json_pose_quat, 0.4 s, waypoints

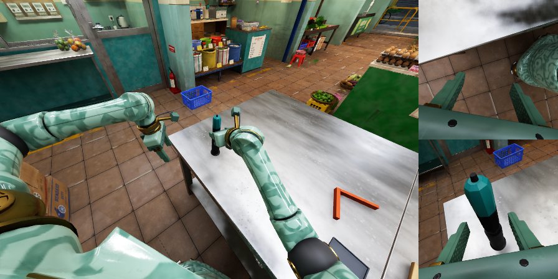R 574 162 165, 60 60 -53, 71 -71 0, 62. L 422 322 136, 10 -18 -98, -87 -50 0, 72. Base. Head 23 46. Camera 163 32 561, 64 27 -72, 39 -92 0
{"right": {"position": [0.574, 0.162, 0.165], "rotation": [0.185, -0.809, -0.337, -0.445], "gripper": 0.062}, "left": {"position": [0.422, 0.322, 0.136], "rotation": [0.053, 0.862, -0.497, 0.089], "gripper": 0.072}, "base": [0.000, 0.000, 0.000], "head": [0.404, 0.796]}

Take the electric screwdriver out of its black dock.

{"right": {"position": [0.596, 0.184, 0.147], "rotation": [0.187, -0.808, -0.335, -0.446]}, "head": [0.406, 0.795]}
